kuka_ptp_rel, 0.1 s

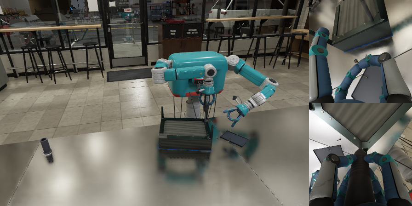R joints 93 38 -68 100 98 -94 -80, 422 -68 219, -1 1 -100, -95 32 1, 25, tips 0 -19 122, 18 0 122, 0 20 122, -19 0 122. L joints 54 47 -52 96 -72 49 -130, 484 61 128, 3 -84 -54, -98 -13 13, 0, tips 0 5 110, 75 0 122, 0 -6 111, -83 0 119. Torso joints 389. Base. Camera 1484 -544 793, -89 12 -45, 15 99 -3

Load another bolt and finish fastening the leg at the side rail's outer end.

R: GRIP(10.2)
L: PTP_REL {A1 -0.41, A2 -0.46, A3 0.72, A4 -0.48, A5 0.76, A6 0.76, A7 -3.65}
